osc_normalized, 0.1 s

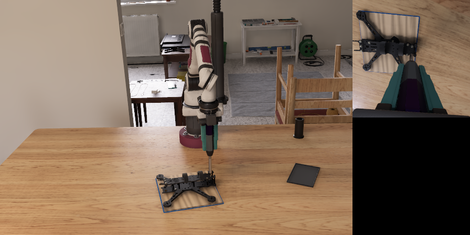R 408 64 174, 0 0 -100, -25 97 0, 28. Camera 1703 94 830, -92 -10 -38, -9 99 -6

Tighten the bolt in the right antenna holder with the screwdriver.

[0.000, 0.000, 0.000, 0.000, 0.000, 0.000, 1.00]
